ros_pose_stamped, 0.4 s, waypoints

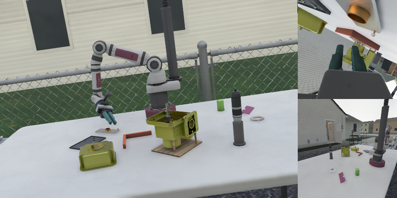R 199 -247 818, 86 37 -35, -48 80 -35, 14. Camera 1689 -28 1258, -97 -2 -23, 2 99 -14
pose: {position: {x: 0.1988, y: -0.2474, z: 0.8183}, orientation: {x: -0.314, y: 0.759, z: 0.008, w: 0.570}}
gripper: {position: 0.0141}

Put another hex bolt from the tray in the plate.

pose: {position: {x: 0.2207, y: -0.2660, z: 0.8198}, orientation: {x: -0.542, y: 0.672, z: -0.013, w: 0.504}}
gripper: {position: 0.0111}
